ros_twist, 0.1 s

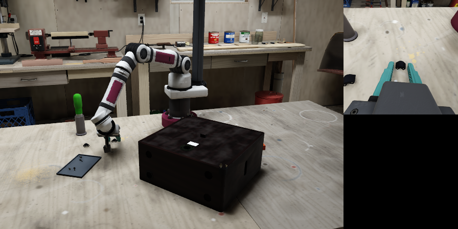R 133 -324 16, -74 19 -65, 25 97 1, 32. Camera 1333 -389 553, -91 24 -34, 26 97 0

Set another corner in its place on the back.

twist: {linear: {x: 0.000, y: 0.000, z: -0.010}, angular: {x: 0.00, y: 0.00, z: 0.00}}
gripper: {position: 0.032}
